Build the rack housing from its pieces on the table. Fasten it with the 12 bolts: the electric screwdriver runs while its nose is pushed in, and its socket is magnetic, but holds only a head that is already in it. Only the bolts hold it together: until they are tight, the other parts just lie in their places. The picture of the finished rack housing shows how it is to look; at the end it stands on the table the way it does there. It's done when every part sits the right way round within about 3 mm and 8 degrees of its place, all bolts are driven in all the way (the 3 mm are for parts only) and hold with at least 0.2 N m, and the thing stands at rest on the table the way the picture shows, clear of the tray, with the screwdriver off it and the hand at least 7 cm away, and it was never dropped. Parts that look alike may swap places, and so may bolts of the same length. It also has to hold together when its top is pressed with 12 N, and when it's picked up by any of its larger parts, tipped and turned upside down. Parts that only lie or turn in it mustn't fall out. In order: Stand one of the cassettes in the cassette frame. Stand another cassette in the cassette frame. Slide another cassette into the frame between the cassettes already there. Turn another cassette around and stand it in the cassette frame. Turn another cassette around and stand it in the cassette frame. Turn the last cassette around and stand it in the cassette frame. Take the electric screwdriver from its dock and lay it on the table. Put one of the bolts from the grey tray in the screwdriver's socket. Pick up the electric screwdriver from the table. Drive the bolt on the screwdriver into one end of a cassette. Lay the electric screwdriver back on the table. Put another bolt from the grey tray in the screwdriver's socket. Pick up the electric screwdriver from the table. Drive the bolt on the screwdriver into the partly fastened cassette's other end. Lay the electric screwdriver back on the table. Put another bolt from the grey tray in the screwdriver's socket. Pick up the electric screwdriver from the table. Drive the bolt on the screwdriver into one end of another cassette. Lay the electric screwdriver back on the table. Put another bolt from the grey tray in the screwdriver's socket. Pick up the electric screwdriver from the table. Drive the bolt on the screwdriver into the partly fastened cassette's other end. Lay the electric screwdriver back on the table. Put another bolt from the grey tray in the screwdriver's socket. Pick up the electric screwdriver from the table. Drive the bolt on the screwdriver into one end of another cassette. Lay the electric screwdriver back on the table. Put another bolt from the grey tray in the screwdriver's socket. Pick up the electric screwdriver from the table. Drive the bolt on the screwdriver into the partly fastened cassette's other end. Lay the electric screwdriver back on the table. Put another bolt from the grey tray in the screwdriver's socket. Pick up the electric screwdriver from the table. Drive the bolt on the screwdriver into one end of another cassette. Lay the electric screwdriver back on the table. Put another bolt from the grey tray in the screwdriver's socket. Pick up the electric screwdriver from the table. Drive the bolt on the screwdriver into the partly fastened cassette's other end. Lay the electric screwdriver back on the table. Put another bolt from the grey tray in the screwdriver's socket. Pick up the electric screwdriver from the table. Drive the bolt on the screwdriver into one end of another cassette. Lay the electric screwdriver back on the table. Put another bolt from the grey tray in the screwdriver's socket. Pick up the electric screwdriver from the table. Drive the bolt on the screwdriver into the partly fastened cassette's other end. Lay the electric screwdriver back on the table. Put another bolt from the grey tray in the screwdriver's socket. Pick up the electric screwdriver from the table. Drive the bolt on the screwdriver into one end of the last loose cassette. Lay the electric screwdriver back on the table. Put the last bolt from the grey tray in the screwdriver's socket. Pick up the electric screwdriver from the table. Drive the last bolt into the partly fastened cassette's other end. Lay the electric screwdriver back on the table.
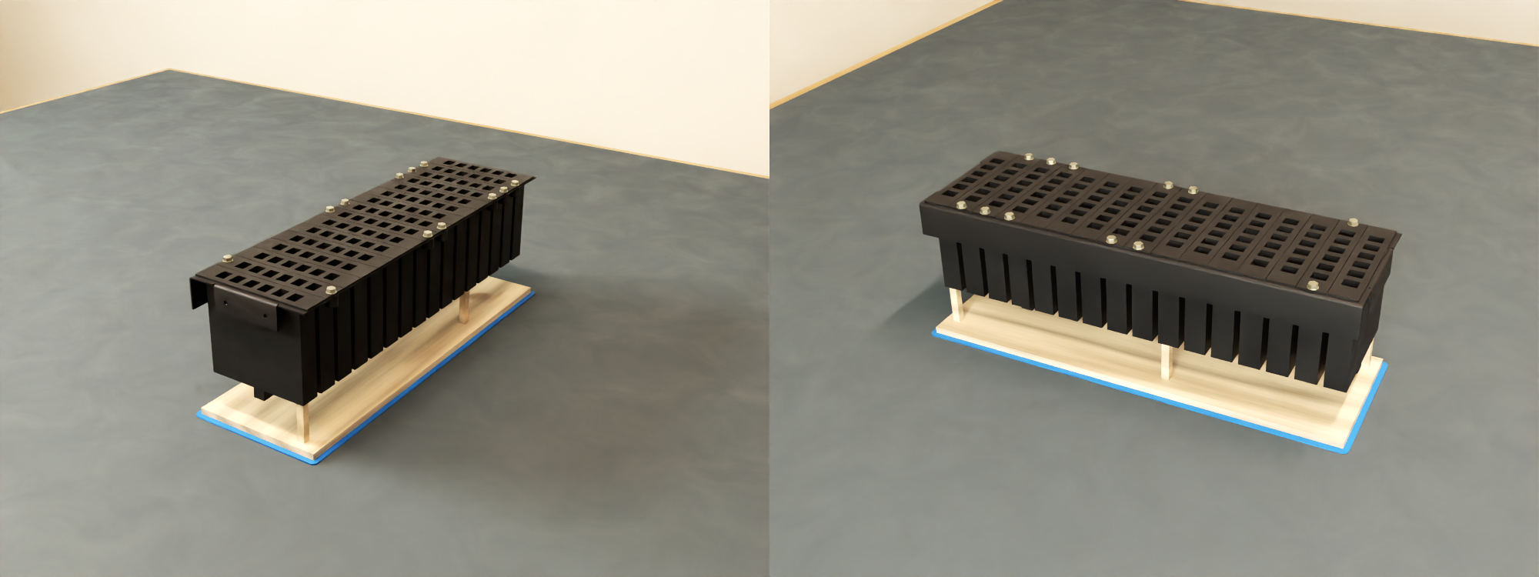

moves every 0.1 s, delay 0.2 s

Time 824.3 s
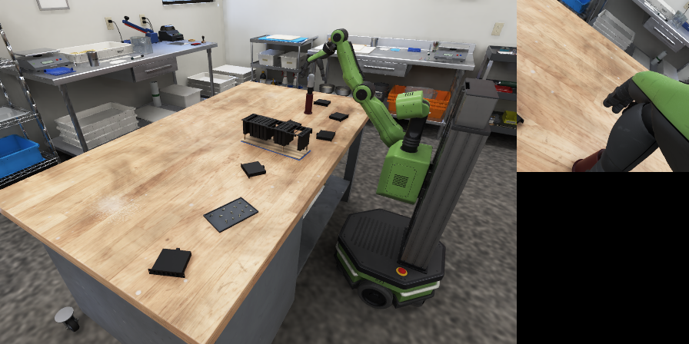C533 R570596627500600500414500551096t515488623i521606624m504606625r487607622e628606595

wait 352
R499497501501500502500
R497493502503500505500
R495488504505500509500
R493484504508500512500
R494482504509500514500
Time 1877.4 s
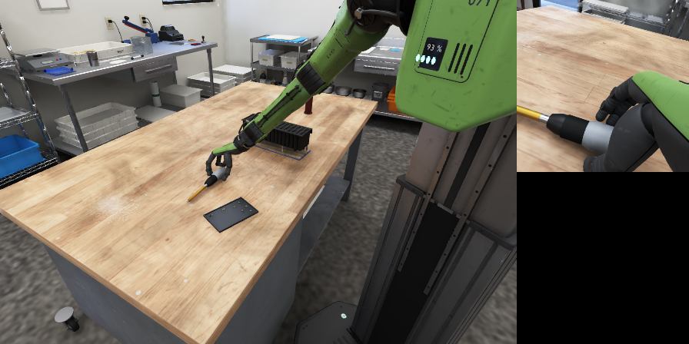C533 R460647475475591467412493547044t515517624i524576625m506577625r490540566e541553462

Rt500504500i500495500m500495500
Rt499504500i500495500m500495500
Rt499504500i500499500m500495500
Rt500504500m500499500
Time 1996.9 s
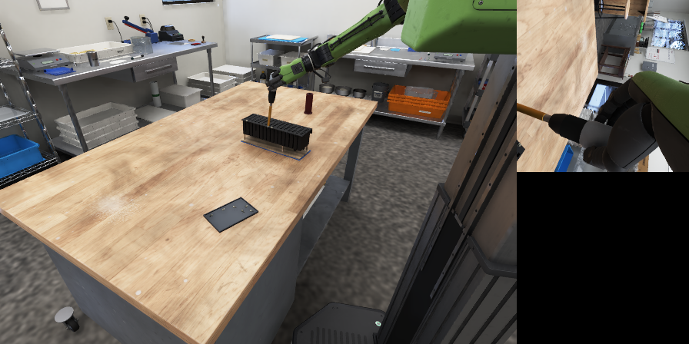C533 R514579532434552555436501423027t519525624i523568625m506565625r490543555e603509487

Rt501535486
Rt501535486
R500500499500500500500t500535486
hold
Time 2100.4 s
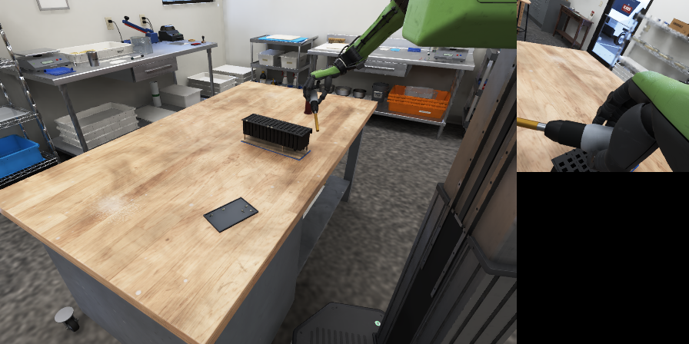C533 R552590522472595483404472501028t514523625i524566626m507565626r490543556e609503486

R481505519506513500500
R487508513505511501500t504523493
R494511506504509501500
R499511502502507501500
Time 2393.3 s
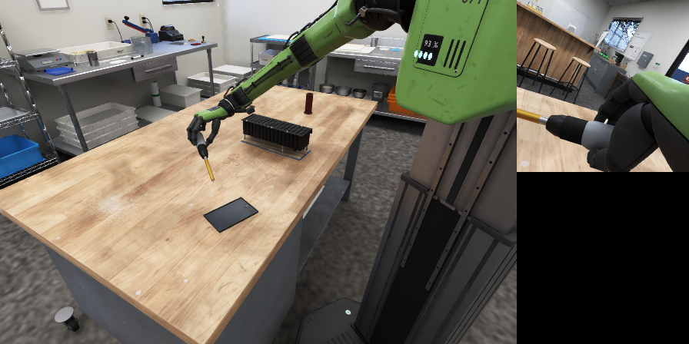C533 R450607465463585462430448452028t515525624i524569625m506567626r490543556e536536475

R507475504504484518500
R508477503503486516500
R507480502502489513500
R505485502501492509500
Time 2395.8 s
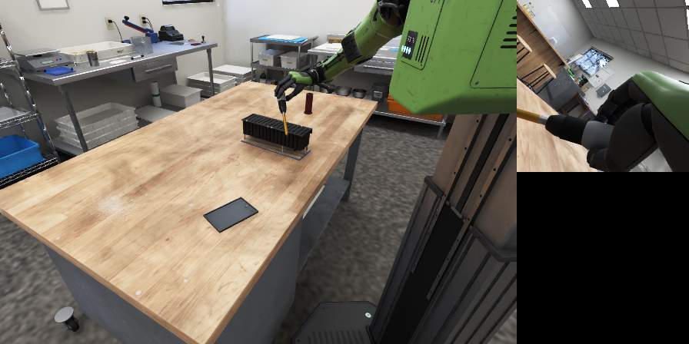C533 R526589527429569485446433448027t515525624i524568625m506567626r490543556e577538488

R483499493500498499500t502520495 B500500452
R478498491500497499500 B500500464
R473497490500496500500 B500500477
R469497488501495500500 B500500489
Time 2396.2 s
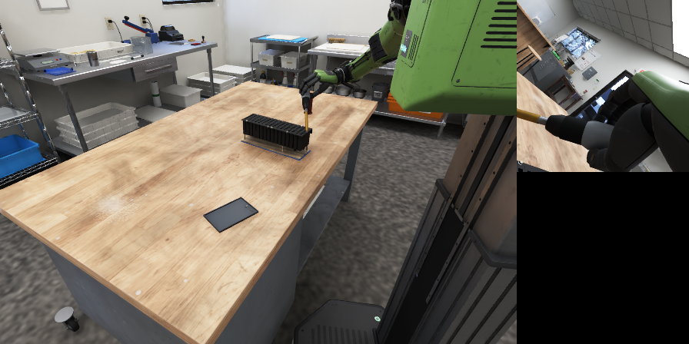C533 R548589534428569495439433456028t515525624i524568625m506567626r490543556e599537489

R469497488501495499500
R474497489500496499500
R484498492
R493498496
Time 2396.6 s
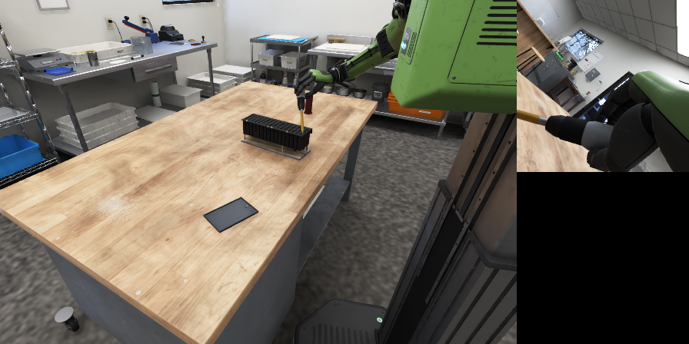C533 R540588531428570494440434454028t515525624i524568625m506567626r490543556e604534490

hold
R499499499
hold
R500499500
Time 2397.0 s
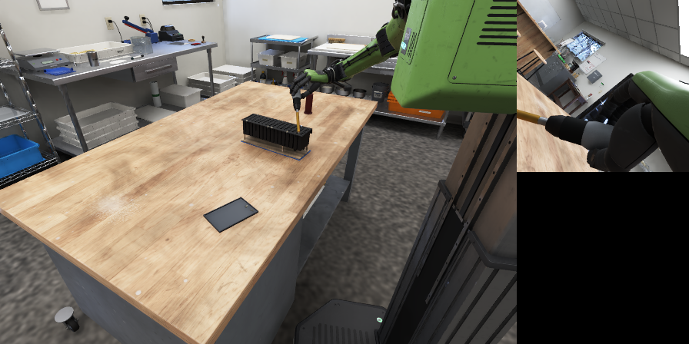C533 R537588529429570492441434453028t515525624i524568625m506567626r490543556e604533490

R501499500
hold
R500499499t503520494
hold
hold
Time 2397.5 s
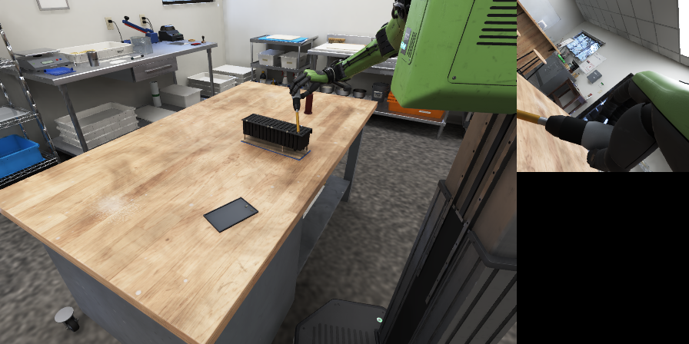C533 R537588529429570492441434453028t515525624i524568625m506567626r490543556e604533490

hold
hold
hold
hold
R500497500
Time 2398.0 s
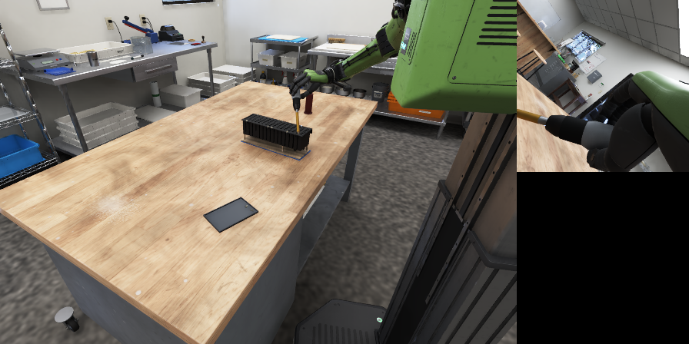C533 R537588529429570492441434453027t515525624i524568625m506567626r490543556e604533490

R500491499e500492500
R500484499e500484500
R500478498e500478500
R501473499e500474500
R501468499e500469500
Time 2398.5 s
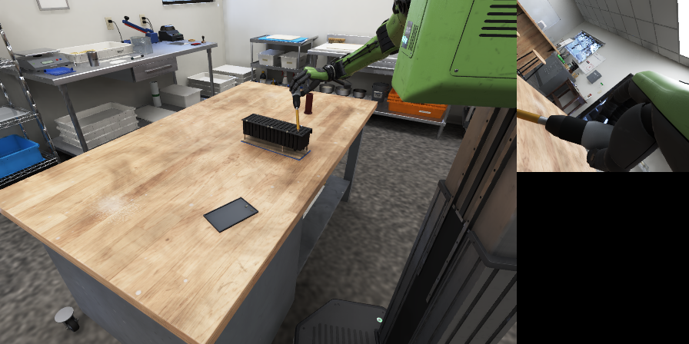C533 R536585529429570492441434453027t515525624i524568625m506567626r490543556e604530490

R500466499e501466499
R500466498e501464498
R501467497e502464497
R501470497e503465496
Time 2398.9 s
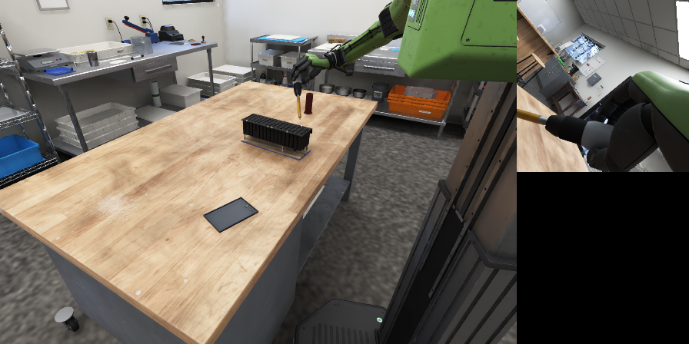C533 R536572530429570491442434452027t515525624i524568625m506567626r490543556e603518491

R501475497e504468495
R501481496e504474495
R501489496e504482495
R501495497
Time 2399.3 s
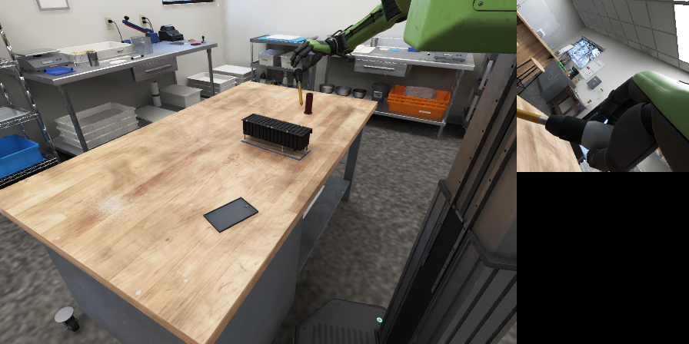C533 R536560530429570490442434452027t515525624i524568625m506567626r490543556e603507492

hold
hold
hold
hold
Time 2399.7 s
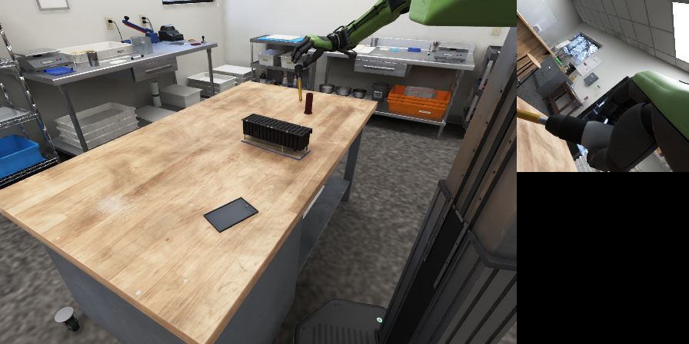C533 R537558529428569493441434453027t515525624i524568625m506567626r490543556e604503490

hold
R499501498503499500500
R498507497508499501500
R497512496514498502500
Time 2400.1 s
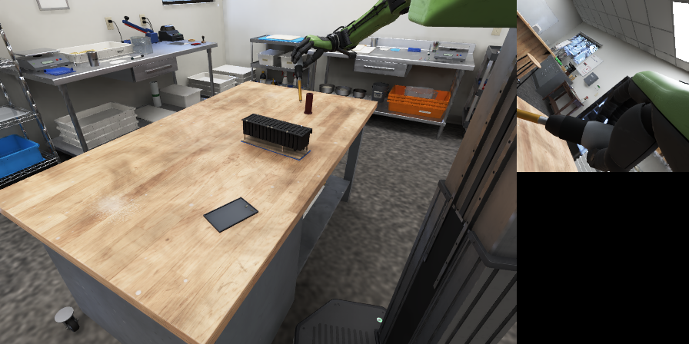C533 R537558529429570492441434453027t515525624i524568625m506567626r490543556e604503490

R495516494520497503500
R495517493522496503500
R495517493523496503500
R496517492523495502500
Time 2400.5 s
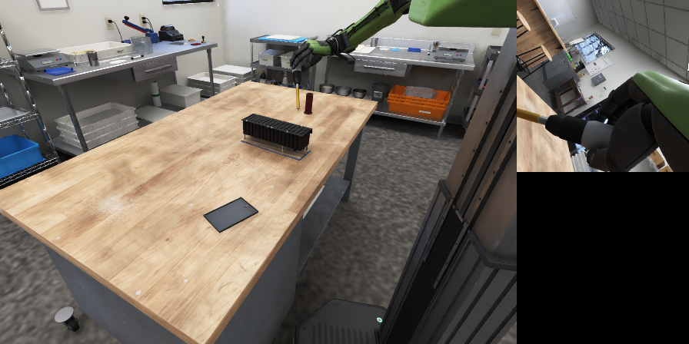C533 R535563528427568504444444439027t515525624i524568625m506567626r490543556e606503490

R497517490522495502500
R499517489522494502500
R499516488522493502500t501519495
R499513488521493502500
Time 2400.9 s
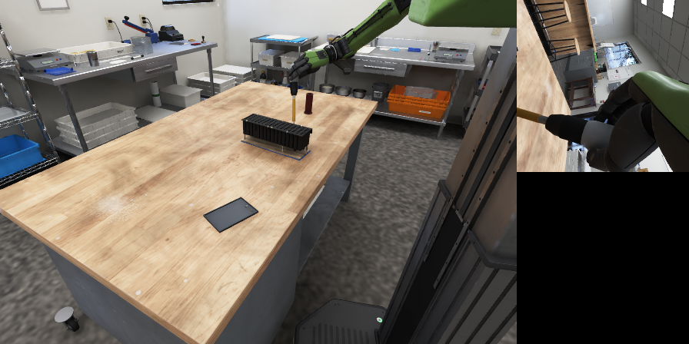C533 R533571525424561521451466420027t516525624i524569625m506567626r490543556e609503489

R500511490518494501500
R501508492513496501500m500492497
R501505494509497501500
R500502497505498500500
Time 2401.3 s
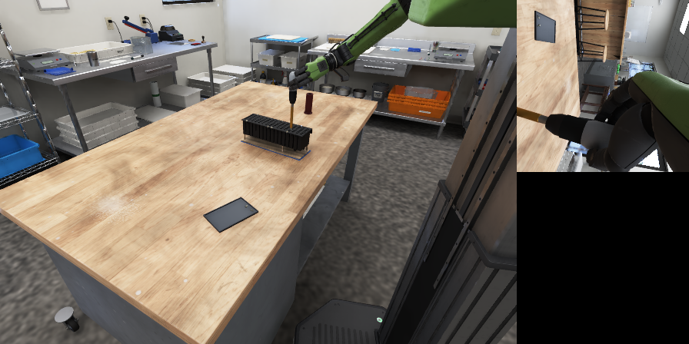C533 R532577521420550532459492409027t516525624i524569625m506567626r490543556e612503488

R500500499
hold
hold
hold
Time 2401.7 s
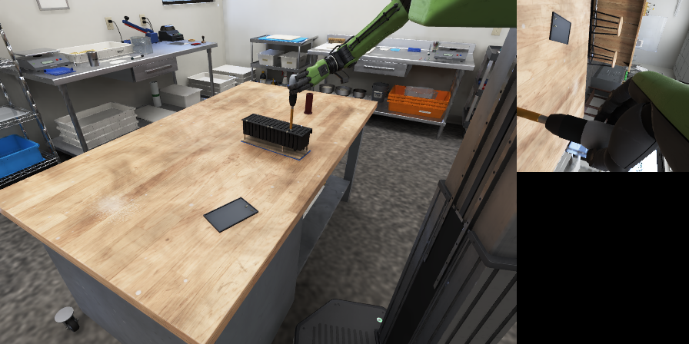C533 R532578519418547533462500408027t516525624i524569625m507567626r490543556e612503488

hold
hold
R500499499501500500500
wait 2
R500499500500500500500
hold
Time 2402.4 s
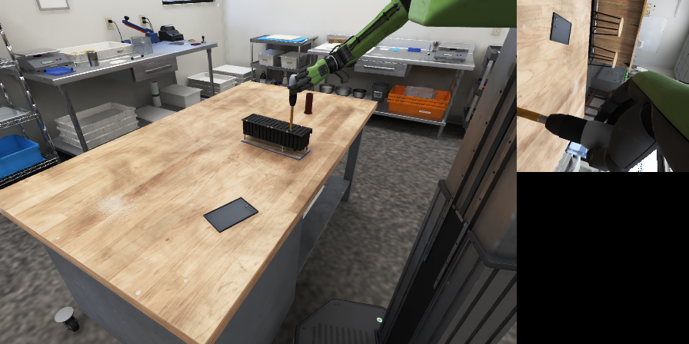C533 R532578519418547533462500407027t516525624i524569625m507567626r490543556e612502488

Rt500519495
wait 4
R500500499
R501502498
R501504496500501500500
